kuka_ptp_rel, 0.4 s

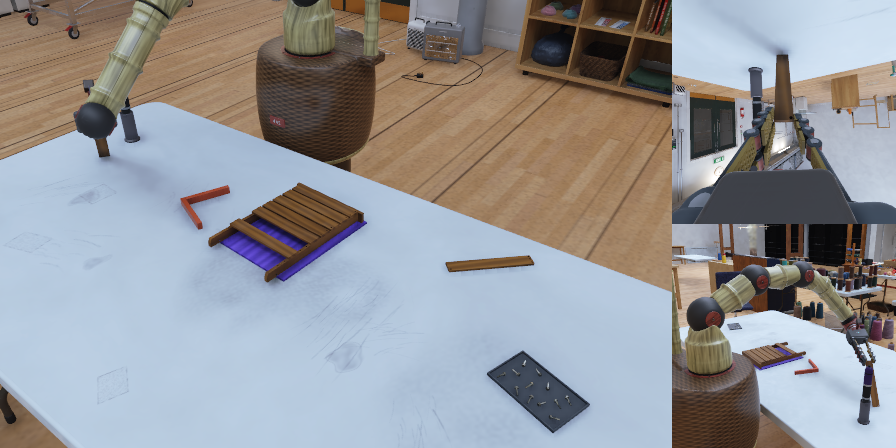R joints 0 63 16 55 -54 94 -39, 665 -229 172, -45 -81 -37, 87 -49 1, 30. Torso joints 259. Base. Camera 1422 1131 828, -66 -49 -58, -60 80 0

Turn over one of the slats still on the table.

PTP_REL {A1 2.26, A2 -8.40, A3 1.86, A4 5.32, A5 14.78, A6 -18.54, A7 -4.19}
GRIP(27.5)
